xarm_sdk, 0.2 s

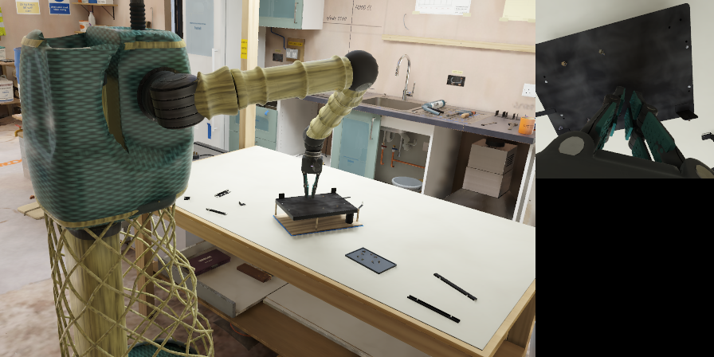R 712 -35 116, -2 -3 -100, -72 69 -1, 13. Base. Camera -456 -1370 800, 55 76 -34, 82 -57 4
arm.set_servo_cartesian([712.4, -35.5, 116.5, -179.7, -1.8, -133.6])
arm.set_gripper_position(96)
base.move(0.0, 0.0, 0.0)

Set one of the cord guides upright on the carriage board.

arm.set_servo_cartesian([713.0, -36.0, 119.7, -179.6, -1.8, -133.6])
